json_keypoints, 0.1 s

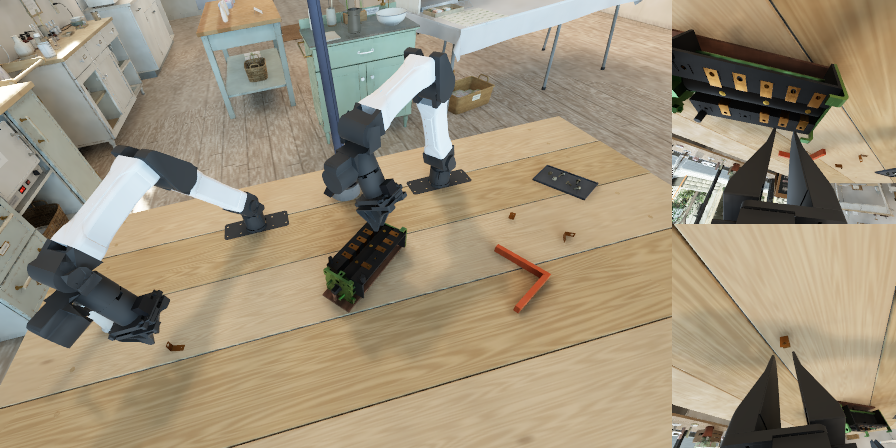R 402 -531 64, 8 30 -95, -97 23 -1, 22. L 287 18 113, 37 26 -89, -62 79 -3, 21. Camera 820 -148 682, -70 9 -70, 23 97 -11
{"right": {"points": [392.6, -567.0, 177.8, 422.2, -535.5, 63.9, 381.1, -525.9, 63.7]}, "left": {"points": [242.0, -13.2, 220.0, 274.1, 34.7, 112.8, 299.7, 2.1, 113.8]}}

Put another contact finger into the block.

{"right": {"points": [392.5, -566.7, 173.7, 422.0, -535.3, 59.7, 380.9, -525.7, 59.5]}, "left": {"points": [242.1, -13.0, 219.9, 274.2, 35.0, 112.7, 299.7, 2.4, 113.7]}}
